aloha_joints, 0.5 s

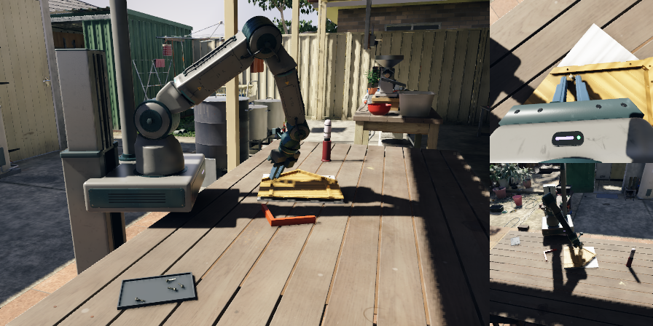R joints 5 49 31 113 9 34 -118, 426 245 42, -31 39 -87, 77 63 0, 16. Torso joints 505. Base. Camera 339 -1122 451, -2 97 -25, 100 2 -1
[0.084, 0.856, 0.544, 1.969, 0.159, 0.591, -2.064, 0.15, 0.505, 0.000, 0.000, 0.000]

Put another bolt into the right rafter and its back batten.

[0.088, 0.840, 0.550, 1.971, 0.162, 0.603, -2.059, 0.15, 0.505, 0.000, 0.000, 0.000]
